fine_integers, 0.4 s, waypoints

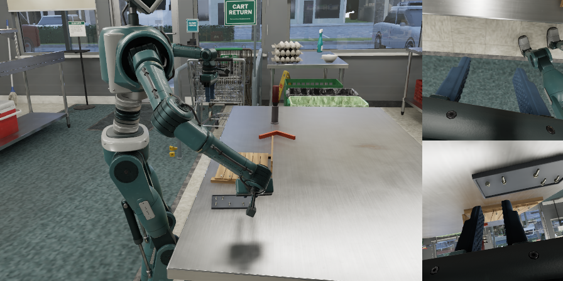R 354 -374 54, 14 77 -63, -98 18 0, 25. L 373 336 230, 0 0 -100, -50 -86 1, 56. Base. Camera -9 -1483 631, 19 93 -32, 98 -21 -2
35352,-37397,5435,-15066,18145,7239,2460,37328,33568,22980,30285,-8156,-51,5611,0,0,0

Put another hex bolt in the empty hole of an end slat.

35368,-37481,3506,-14665,18008,7256,2460,37342,33577,22989,30286,-8157,-55,5611,6,4,-4
